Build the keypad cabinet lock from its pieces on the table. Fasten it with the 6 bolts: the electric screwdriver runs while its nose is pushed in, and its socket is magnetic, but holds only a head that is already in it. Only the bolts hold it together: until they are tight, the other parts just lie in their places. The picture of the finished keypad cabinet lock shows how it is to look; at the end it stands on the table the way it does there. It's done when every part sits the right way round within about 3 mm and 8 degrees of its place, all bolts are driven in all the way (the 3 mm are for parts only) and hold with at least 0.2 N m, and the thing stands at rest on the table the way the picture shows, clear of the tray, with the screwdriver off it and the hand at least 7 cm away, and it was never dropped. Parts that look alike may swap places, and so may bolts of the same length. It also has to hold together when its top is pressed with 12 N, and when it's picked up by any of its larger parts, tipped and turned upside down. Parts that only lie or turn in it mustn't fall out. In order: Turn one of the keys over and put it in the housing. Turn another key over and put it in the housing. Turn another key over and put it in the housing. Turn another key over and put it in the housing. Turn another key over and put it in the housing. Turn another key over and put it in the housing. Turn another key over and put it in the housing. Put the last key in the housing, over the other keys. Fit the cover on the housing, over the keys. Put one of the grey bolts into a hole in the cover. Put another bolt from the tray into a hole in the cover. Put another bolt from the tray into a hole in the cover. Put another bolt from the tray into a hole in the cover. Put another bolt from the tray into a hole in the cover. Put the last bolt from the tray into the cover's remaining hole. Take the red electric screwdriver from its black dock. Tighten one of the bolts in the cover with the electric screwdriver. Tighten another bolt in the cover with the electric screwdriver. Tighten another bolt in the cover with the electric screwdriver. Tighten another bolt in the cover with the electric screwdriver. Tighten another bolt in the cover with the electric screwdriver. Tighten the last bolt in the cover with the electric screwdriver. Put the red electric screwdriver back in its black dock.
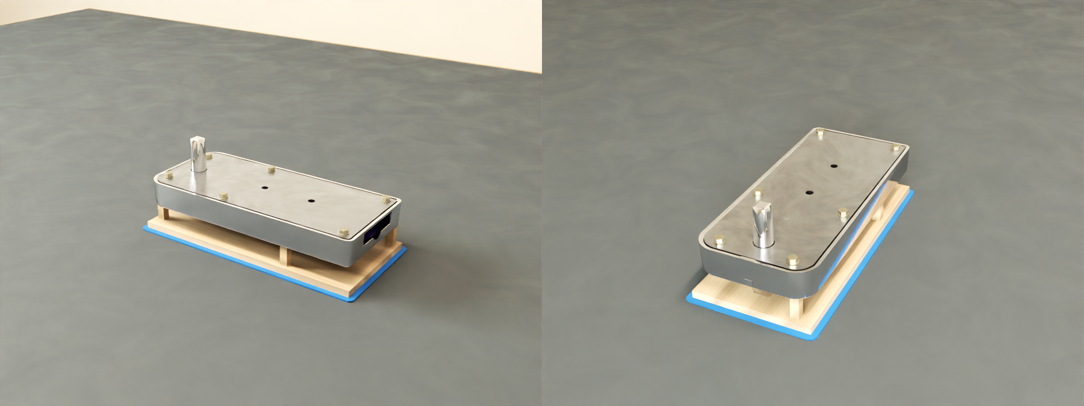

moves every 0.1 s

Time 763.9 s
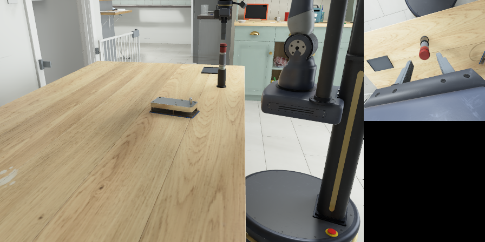C522 R546549621500600500489500401060e612459578

done
